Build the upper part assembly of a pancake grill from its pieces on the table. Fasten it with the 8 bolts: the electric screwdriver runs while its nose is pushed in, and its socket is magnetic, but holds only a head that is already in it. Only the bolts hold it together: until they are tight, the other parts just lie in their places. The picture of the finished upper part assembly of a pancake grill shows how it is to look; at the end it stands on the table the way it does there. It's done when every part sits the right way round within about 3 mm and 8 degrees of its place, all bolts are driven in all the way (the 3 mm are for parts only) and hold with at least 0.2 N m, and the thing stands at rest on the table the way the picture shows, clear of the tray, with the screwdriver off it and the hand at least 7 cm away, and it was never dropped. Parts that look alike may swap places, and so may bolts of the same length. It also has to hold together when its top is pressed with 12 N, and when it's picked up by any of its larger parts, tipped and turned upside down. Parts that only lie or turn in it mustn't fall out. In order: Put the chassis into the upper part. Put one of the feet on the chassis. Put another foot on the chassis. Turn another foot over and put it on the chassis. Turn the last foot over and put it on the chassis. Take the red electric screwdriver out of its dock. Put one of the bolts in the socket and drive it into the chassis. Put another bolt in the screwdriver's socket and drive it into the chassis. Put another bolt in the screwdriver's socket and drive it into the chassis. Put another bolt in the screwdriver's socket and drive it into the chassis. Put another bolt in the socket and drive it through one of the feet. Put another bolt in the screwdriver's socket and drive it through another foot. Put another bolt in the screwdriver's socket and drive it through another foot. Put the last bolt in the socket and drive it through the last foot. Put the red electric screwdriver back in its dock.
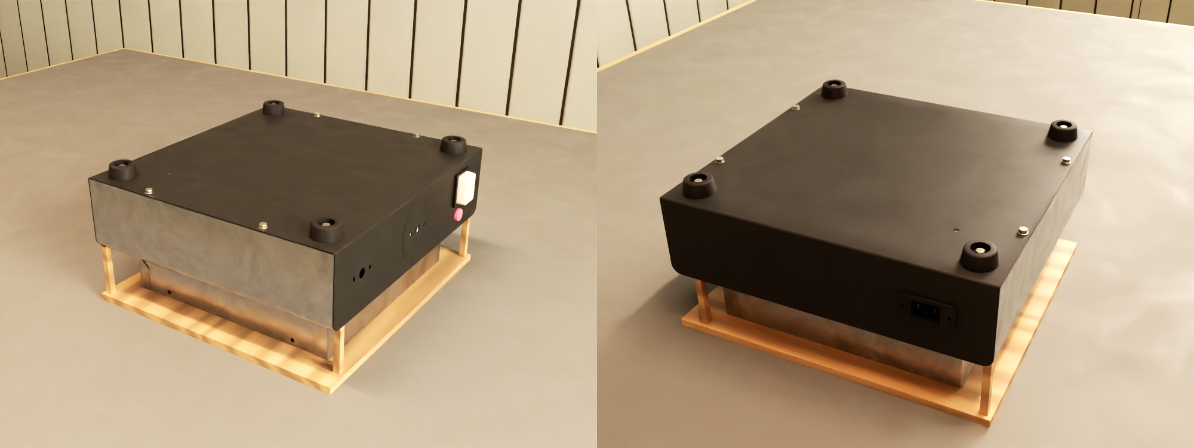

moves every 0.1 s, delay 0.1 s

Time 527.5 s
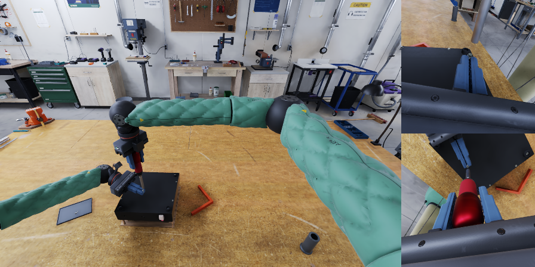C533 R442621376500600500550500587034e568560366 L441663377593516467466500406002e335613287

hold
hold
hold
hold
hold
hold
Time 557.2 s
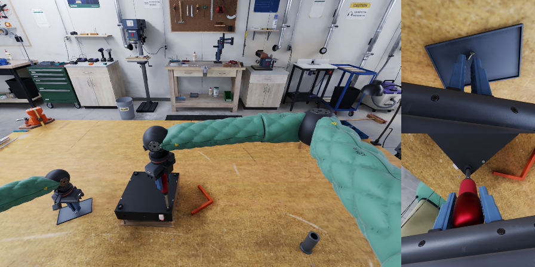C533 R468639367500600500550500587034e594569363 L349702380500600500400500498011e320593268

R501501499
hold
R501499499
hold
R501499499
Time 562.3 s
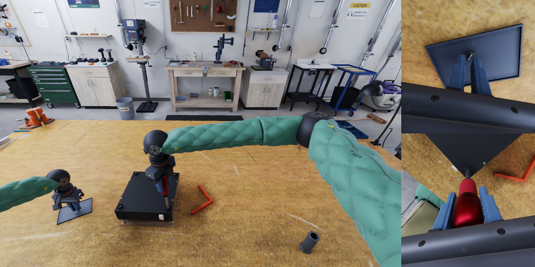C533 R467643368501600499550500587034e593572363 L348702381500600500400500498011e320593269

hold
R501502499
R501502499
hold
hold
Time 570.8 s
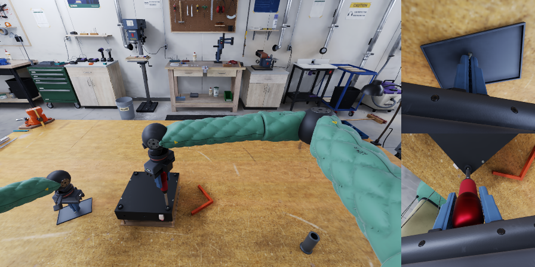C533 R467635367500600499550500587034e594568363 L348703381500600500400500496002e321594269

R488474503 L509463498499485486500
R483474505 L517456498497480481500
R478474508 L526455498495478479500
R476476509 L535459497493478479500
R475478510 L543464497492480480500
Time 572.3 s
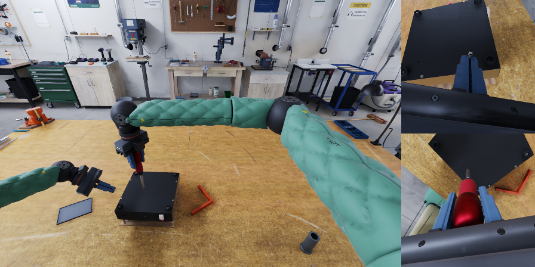C533 R442621377500600500550500587034e569561366 L411661378586550500482532407002e319593265

R501497499 L553498496481492481500e516531518
L549501497481493482500
L545501499483495484500
L538501498487497488500
L527500498494498493500
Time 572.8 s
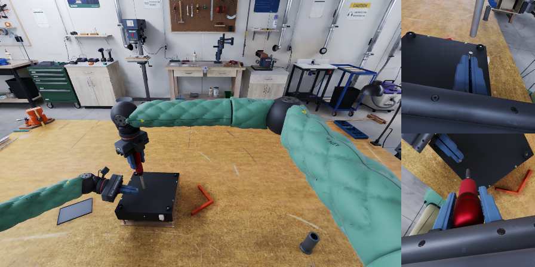C533 R442621377500600500550500587034e569561366 L437662377598521500499503400002e326607271

L514500498
L505500498500500500500
hold
hold
hold
hold
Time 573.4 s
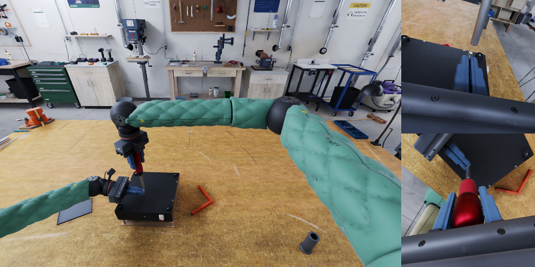C533 R442621377500600500550500587034e569561366 L441663377599517500500500400002e328612273

hold
hold
hold
L501498499
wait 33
R500499499 L502497499
R499501499 L502495498
R499501499500500499500 L502495498
L502496498
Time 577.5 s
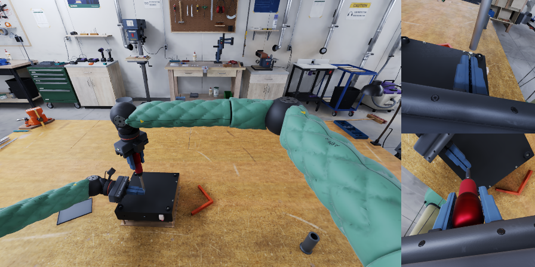C533 R442622377500600500550500587034e568562366 L442662377598517500500500400002e328611273

hold
L501498499
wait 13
L502498499
hold
hold
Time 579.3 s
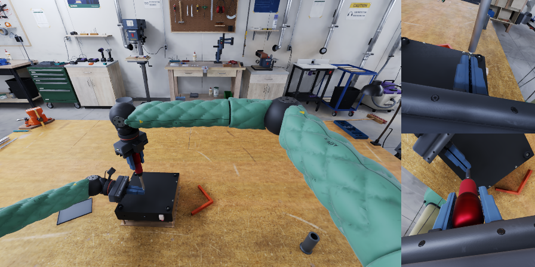C533 R442622377501600500550500587034e568561366 L442662377599517500500500400002e328611273

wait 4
L501497499
hold
hold
hold
L501498498
hold
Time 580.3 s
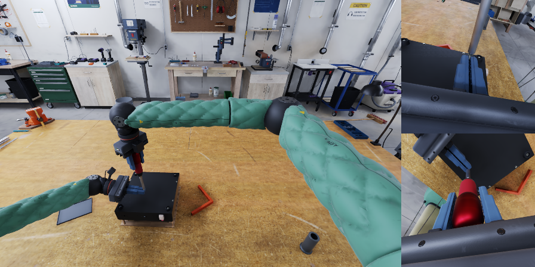C533 R441622377501600500550500587034e568561366 L442661377599517500500500400002e328611273

L501497499
hold
L501498499
R501498498500499500500
R501498499500492500500 L501498499
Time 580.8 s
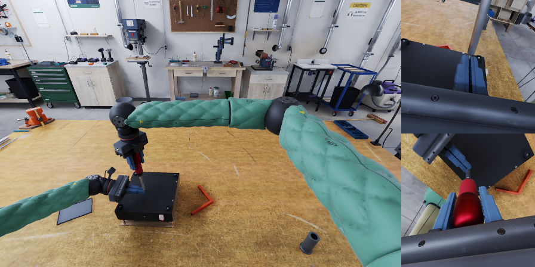C533 R441622377501600500549500587034e568561366 L442661377599517500500500400002e328611273

R501498499500484500500 L501497499
R501498499500480501500
R501498498500479501500
R501498498500479500500
R501498498500479500500
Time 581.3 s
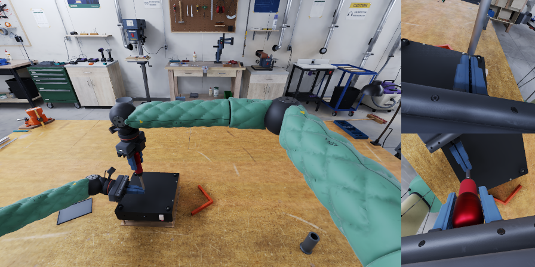C533 R442622377501600500520500598034e568561366 L442661377598517500500500400002e328611273

R501498499500480501500
R501497499500479501500 L501498499
R501497498500480500500
R501497498500479500500
R501497498500479501500 L501498499
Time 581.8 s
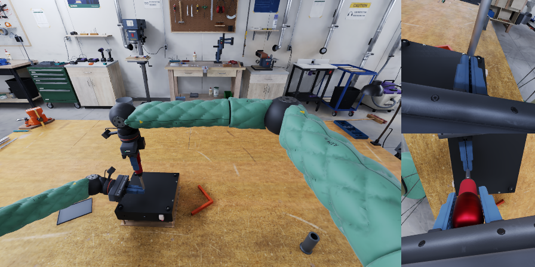C533 R441622377501600501482500598034e568561366 L442660377599517500500500400002e328611272

R501497499500480501500 L501497499
R501498498500479500500
R501498498500480500500
R501498498500479500500
R502498499499480501500
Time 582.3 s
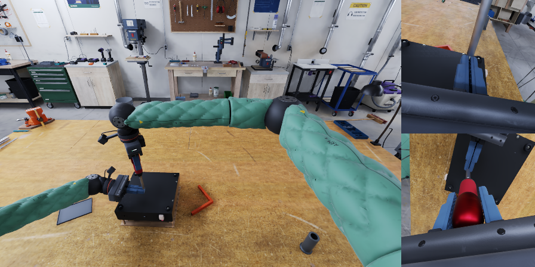C533 R442622377500600501446499584034e568561366 L442660377598517500500500400002e328611273

R502498499499488501500
hold
hold
R500498498500500500500
L501497499
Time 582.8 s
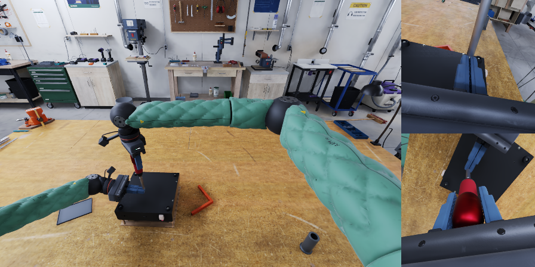C533 R442622377500600500435500576034e568561366 L442660377598517500500500400001e327611273

R501498498
L501498499
hold
hold
hold
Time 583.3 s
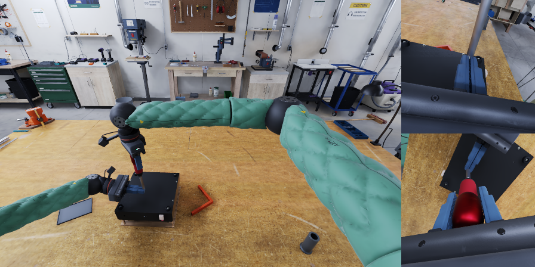C533 R442622377500600501435499576034e568561366 L442660377598517500500500400001e327611273

hold
L501497499
hold
L501498499
hold
L501498499
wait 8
L501497499
hold
L501498499
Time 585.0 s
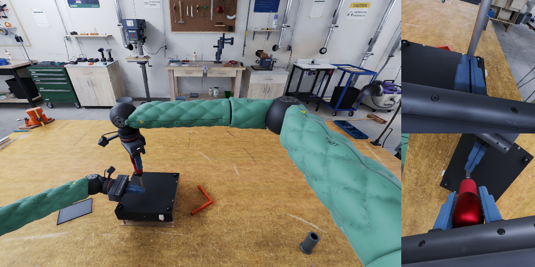C533 R442622377500600501435499576034e568561366 L442660377598517500500500400000e327610272

hold
L501498499
hold
hold
hold
hold
hold
hold
L501497499
hold
L501498499
hold
L501498499
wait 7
L501497499
hold
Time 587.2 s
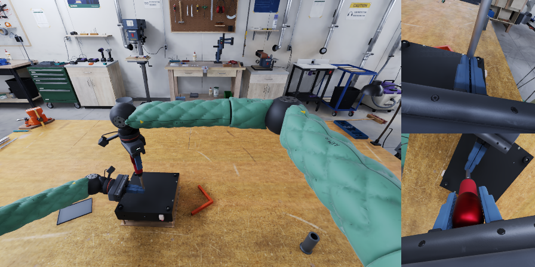C533 R442622377500600501435499576034e568561366 L442659377598517500500500400000e327610272

L501498499
hold
L501498499
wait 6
L501498499500500500514
L501498499500500500511
hold
hold
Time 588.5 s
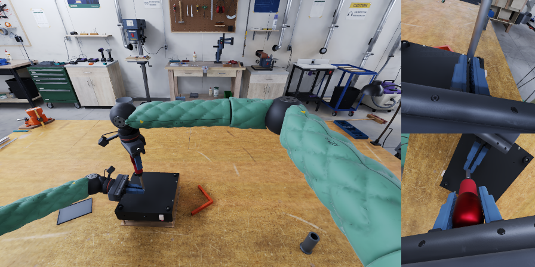C533 R442622377500600500434500576034e568561366 L442659377598517500500500400015e327610272

R501496499 L500498499
R501493499 L494497499
R501489499 L487496499
R501487498 L478495499
R498486497 L470493499
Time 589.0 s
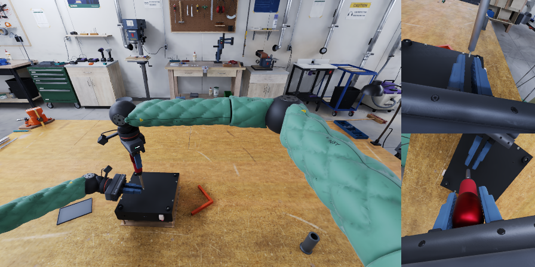C533 R442620377500600500435500576034e568560366 L438659377598517500500500400012e326609271

R491489496500499500500 L461491500
R483493494 L454490502
R477499493500498500500 L453489503
R473503491 L453488504
R472507491500498500500 L454488504
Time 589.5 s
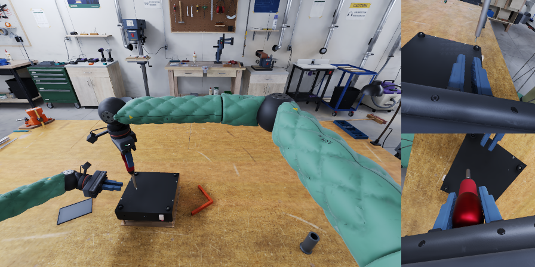C533 R433618375500600500433500574034e562559366 L415654378599517500500500400012e322602265

R473508491500498500500 L455488503500500500500e497492501
R473511490500498500500 L453488503
R476514491501498500500 L453488503
R481517494501498500500 L455489503
R487520495500498500500 L454489503
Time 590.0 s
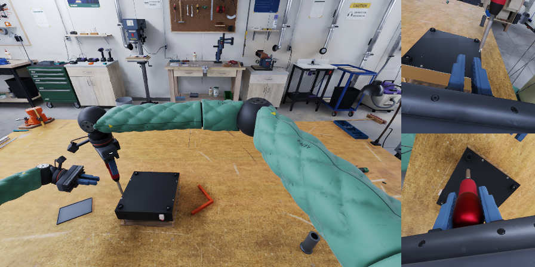C533 R419624370501600500430500572034e547562365 L390649380599517500501500400012e319595262

R494519497 L455489502
R499516498500499501500 L460490502
R501512499 L471494502
R502507499 L483498501
R501502499 L493499499
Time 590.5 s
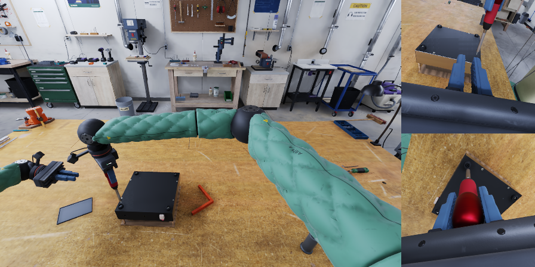C533 R417634370500600500429500570034e543567364 L369645382599517500500500400012e319593261

L499498499
hold
hold
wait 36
R500499497
R498502495
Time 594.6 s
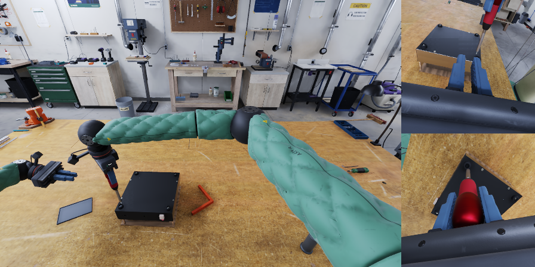C533 R416635370500600500429500570034e543568364 L368645382599517500500500400012e319593261

R498504494
R499504495
R500503497
hold
hold
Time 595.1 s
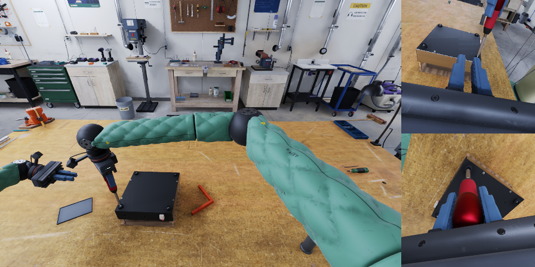C533 R415638368500600500429500570034e542570363 L368645382599517500500500400012e319593261

hold
hold
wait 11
R501498500
R501500500
R501501499
